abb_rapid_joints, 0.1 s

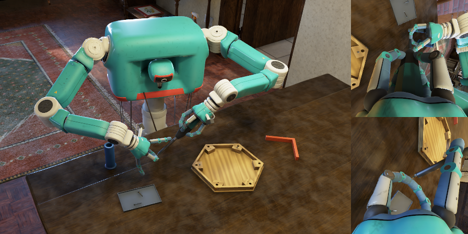R joints 46 49 -51 104 -87 56 -146, 432 -99 96, 0 71 -71, 97 16 16, 0, tips 0 -4 111, 90 0 114, 0 4 111, -84 0 117. L joints 70 47 -62 108 -83 53 12, 431 14 211, 0 -70 -72, 55 -60 58, 26, tips 0 20 121, 20 0 122, 0 -20 122, -20 0 122. Torso joints 422. Base. Camera 1527 -386 1104, -77 25 -58, 28 96 4
T_ROB_R: MoveAbsJ [45.7,49.1,-51.4,104.0,-86.5,56.4,-145.9], vmax, fine, tool0;
T_ROB_R: g_MoveTo 0.0;
T_ROB_R: Set_thumb [0.0,-4.2,110.8];
T_ROB_R: Set_index [89.9,0.0,114.0];
T_ROB_R: Set_middle [0.0,4.4,110.8];
T_ROB_R: Set_ring [-84.1,0.0,116.8];
T_ROB_L: MoveAbsJ [70.3,46.7,-61.5,107.7,-83.1,53.1,11.5], vmax, fine, tool0;
T_ROB_L: g_MoveTo 26.4;
T_ROB_L: Set_thumb [0.0,19.9,121.4];
T_ROB_L: Set_index [19.5,0.0,122.0];
T_ROB_L: Set_middle [0.0,-19.9,122.3];
T_ROB_L: Set_ring [-20.1,0.0,122.2];
Set_torso [421.8];
Set_base [0.0,0.0,0.0];

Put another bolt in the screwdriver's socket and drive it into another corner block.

T_ROB_R: MoveAbsJ [45.8,49.2,-51.3,104.1,-86.5,56.4,-145.8], vmax, fine, tool0;
T_ROB_R: Set_thumb [0.0,-2.5,110.1];
T_ROB_R: Set_index [89.7,0.0,114.2];
T_ROB_R: Set_middle [0.0,-2.2,105.6];
T_ROB_R: Set_ring [-84.8,0.0,117.2];
T_ROB_L: MoveAbsJ [69.7,46.7,-60.9,108.6,-84.5,53.3,-2.6], vmax, fine, tool0;
T_ROB_L: g_MoveTo 11.3;
T_ROB_L: Set_thumb [0.0,-8.1,102.4];
T_ROB_L: Set_index [-20.6,-3.0,88.0];
T_ROB_L: Set_middle [0.0,21.2,87.3];
T_ROB_L: Set_ring [20.9,-3.0,88.2];
